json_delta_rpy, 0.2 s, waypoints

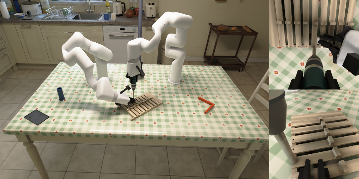R 421 -47 45, -41 76 -50, 88 47 0, 11. L 373 -35 197, 1 1 -100, 67 -74 0, 34. Camera 1507 12 891, -82 -3 -57, -4 100 1

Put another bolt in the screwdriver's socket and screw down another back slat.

{"right": {"position": {"x": -0.5, "y": -0.5, "z": -2.6}, "rotation": {"roll": -0.3, "pitch": -0.1, "yaw": -0.2}}, "left": {"position": {"x": -0.1, "y": 0.1, "z": 7.4}, "rotation": {"roll": -0.1, "pitch": -0.2, "yaw": 0.0}, "grip": 0.00}}
